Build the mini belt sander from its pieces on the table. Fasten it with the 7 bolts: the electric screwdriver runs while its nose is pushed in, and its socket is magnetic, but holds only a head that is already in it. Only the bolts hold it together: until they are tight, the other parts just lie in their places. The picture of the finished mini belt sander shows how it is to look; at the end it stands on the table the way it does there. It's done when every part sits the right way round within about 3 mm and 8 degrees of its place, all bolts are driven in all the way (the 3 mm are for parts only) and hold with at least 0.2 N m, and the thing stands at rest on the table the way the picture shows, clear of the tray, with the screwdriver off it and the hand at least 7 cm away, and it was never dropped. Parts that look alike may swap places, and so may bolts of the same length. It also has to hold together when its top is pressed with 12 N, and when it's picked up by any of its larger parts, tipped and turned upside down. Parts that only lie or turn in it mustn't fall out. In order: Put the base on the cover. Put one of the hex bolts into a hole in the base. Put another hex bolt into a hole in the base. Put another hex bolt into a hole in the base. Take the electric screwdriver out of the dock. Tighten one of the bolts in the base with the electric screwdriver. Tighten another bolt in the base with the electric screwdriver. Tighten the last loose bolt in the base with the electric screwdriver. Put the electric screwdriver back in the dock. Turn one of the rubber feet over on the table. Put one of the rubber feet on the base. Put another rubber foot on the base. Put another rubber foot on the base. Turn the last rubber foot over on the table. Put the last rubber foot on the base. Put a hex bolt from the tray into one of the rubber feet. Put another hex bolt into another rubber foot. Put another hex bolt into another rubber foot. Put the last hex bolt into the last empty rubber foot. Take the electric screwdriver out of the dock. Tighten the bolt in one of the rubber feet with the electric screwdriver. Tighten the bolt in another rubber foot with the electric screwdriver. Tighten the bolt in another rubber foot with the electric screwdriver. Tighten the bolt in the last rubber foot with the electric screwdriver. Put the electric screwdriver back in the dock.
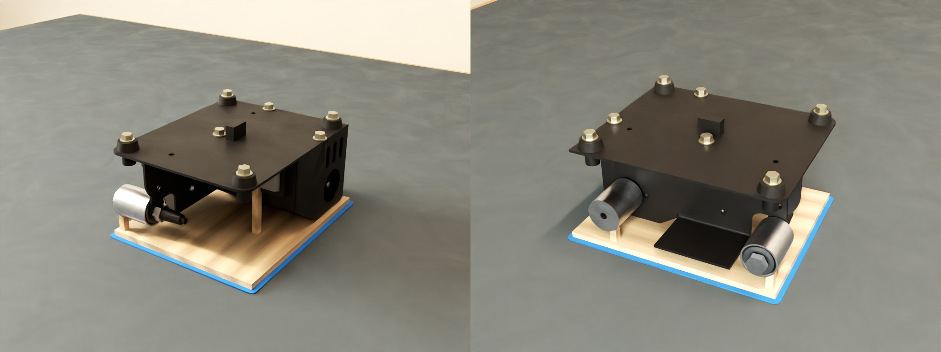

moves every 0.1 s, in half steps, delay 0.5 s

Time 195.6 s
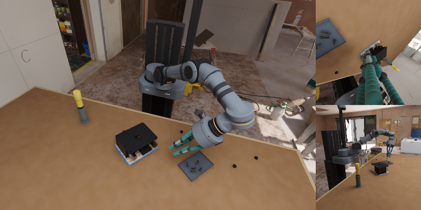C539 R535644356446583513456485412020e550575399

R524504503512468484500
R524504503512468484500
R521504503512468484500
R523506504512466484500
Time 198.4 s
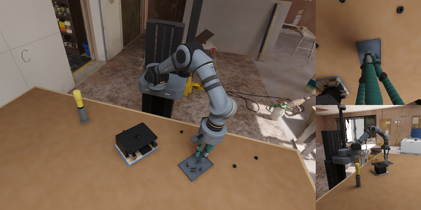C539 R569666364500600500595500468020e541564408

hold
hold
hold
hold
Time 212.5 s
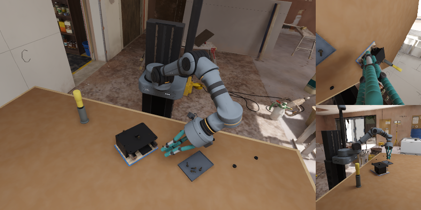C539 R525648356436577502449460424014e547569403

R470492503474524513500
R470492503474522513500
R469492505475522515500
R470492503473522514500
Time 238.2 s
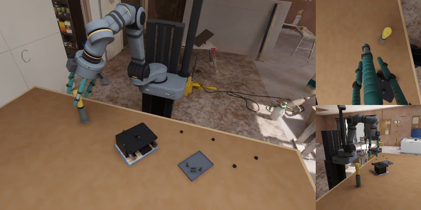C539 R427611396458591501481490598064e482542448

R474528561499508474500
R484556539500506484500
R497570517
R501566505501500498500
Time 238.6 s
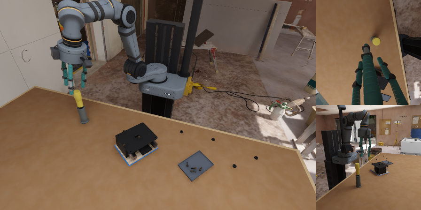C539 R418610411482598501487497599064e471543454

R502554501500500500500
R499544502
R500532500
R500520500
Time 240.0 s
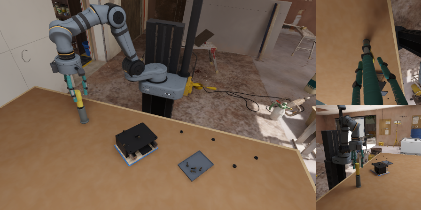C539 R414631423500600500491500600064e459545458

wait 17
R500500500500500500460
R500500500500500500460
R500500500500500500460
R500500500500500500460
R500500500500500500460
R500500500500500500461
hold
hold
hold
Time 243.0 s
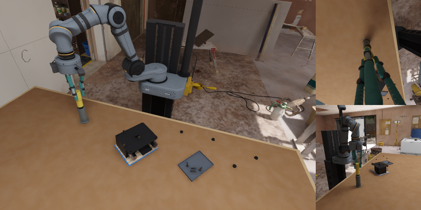C539 R414631423499600500491500600035e459545458

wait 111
R500492500
R500482500
R500460500
R499438502
R499418502
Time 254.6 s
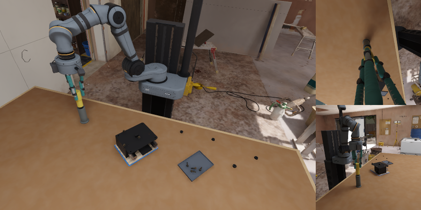C539 R414631423499600500492500600035e459545458

R497404501
R500400500
R504402498
R529422482
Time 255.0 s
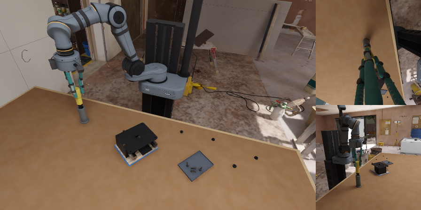C539 R414625423500600500492500600034e460545459

R561446464
R584468452
R592482450
R591490451e545494487
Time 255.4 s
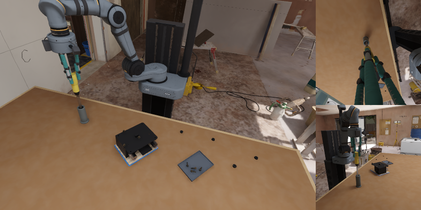C539 R414605423499600500492500600034e459545459

R589494450
R589498450
R589500450
R589504450
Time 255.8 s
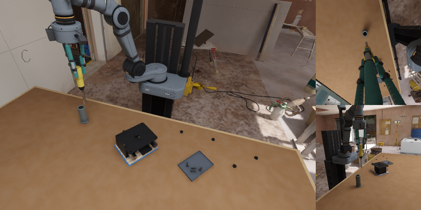C539 R429594414499600500492500600034e466544453

R590506453
R586508456
R585510457
R575518463
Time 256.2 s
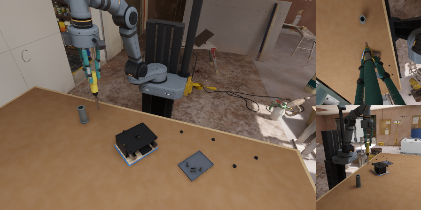C539 R446594404499600500492500600034e473543451

R559524470
R537530480
R519532488
R507526495
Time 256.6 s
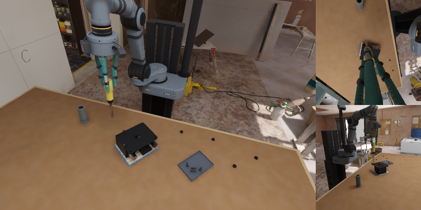C539 R465596394499600500492500600034e482543446

R503516499
R500506500
hold
hold
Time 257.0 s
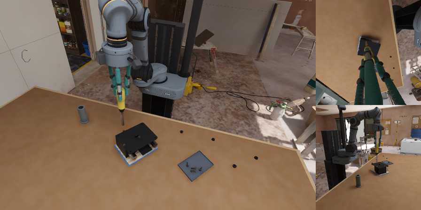C539 R476602388499600500492500600034e488542443

R499498502
hold
hold
hold
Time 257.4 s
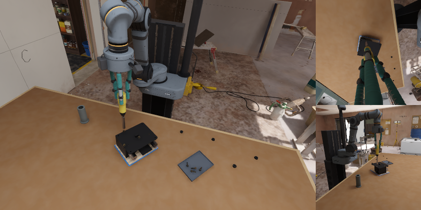C539 R476605387500600500492500600034e489542444

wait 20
R500502500
R499508502
R499512502
R499512502
R499510502
R499510502
R499508502
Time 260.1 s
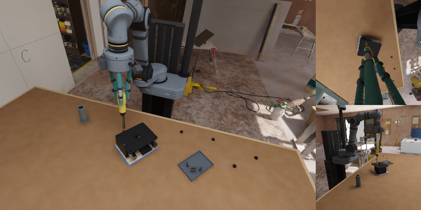C539 R476605387500600500492500600034e489542444

R501506503
R500504500
R500502500
R500502500
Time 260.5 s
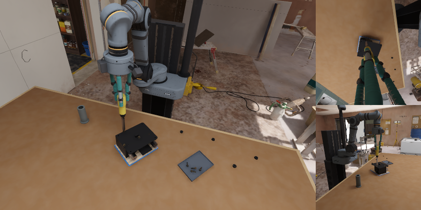C539 R476608388500600500492500600034e489542445

R500502500
hold
R500502500
hold
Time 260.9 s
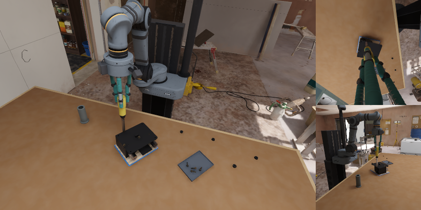C539 R476610388500600500491500600034e489542445

hold
hold
Re508500498
hold
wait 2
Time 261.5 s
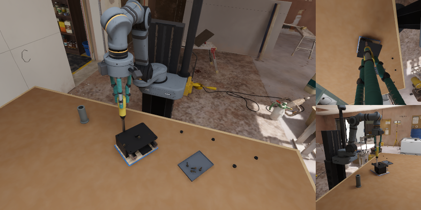C539 R476610388500600500492500600034e489542445

hold
hold
hold
hold
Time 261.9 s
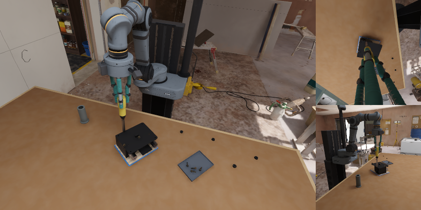C539 R476610388500600500492500600034e490542445

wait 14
R500504500
R500506500
R500506500
R500506500
hold
hold
hold
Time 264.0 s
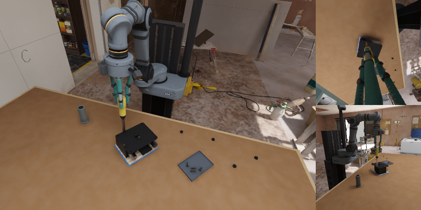C539 R476610388500600500492500600034e490542445

hold
R500496500
hold
R500494500
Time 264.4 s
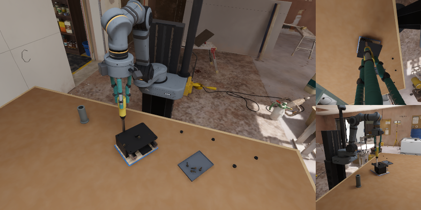C539 R476611388499600500491500600034e490542445

hold
hold
hold
hold
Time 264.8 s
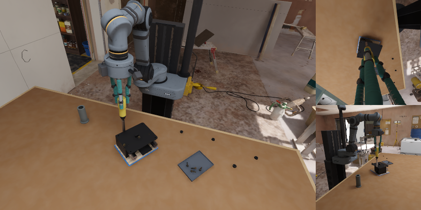C539 R476611388500600500491500600034e490542445

hold
hold
hold
hold
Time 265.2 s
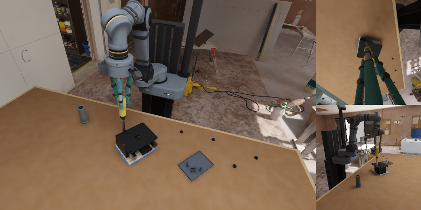C539 R476611388500600500492500600034e490542445

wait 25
R500500500
hold
R500500500
R502500501
R502500501
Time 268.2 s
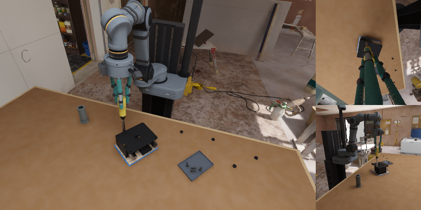C539 R476611388500600500492500600034e490542445

hold
R500500500
hold
hold
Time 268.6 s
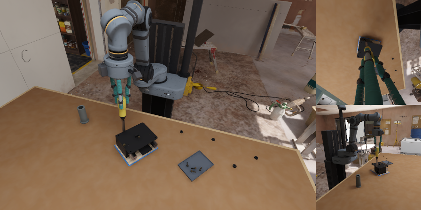C539 R476611388500600500492500600034e490542445

Re508498498
hold
hold
hold
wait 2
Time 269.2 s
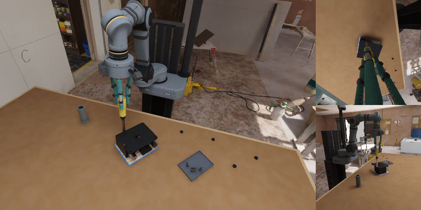C539 R476611388500600500492500600034e490542445

hold
hold
hold
hold
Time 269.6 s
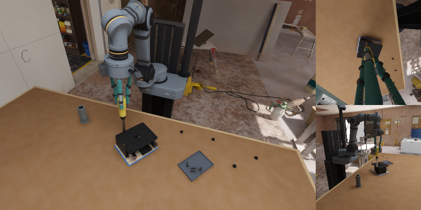C539 R476611388499600500492500600034e491542445

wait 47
R500502500
hold
hold
hold
hold
hold
hold
hold
hold
hold
hold
hold
hold
hold
hold
hold
hold
hold
hold
hold
hold
hold
hold
hold
hold
hold
hold
hold
hold
R500504500
R500508500
R500510500
R498510499
hold
hold
R500508500
hold
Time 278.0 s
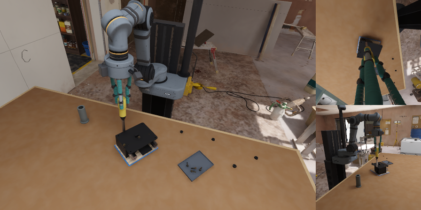C539 R476612388499600500491500600034e491542445

hold
hold
hold
R498508499
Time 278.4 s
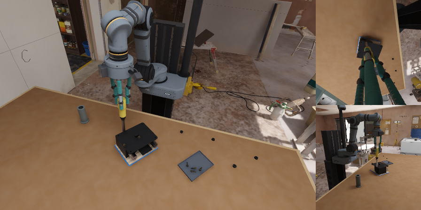C539 R476612388500600500491500600034e491542445

hold
hold
R500508500
hold
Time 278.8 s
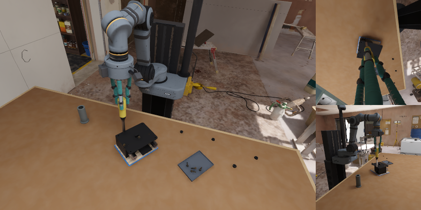C539 R476612388499600500491500600034e491542445

hold
hold
R499508497
hold
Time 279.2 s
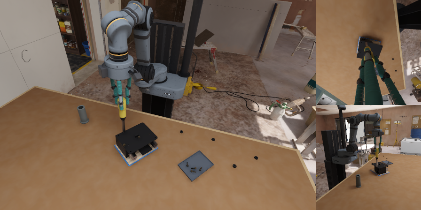C539 R476613388500600500491500600034e491542445

hold
R498508499
hold
hold
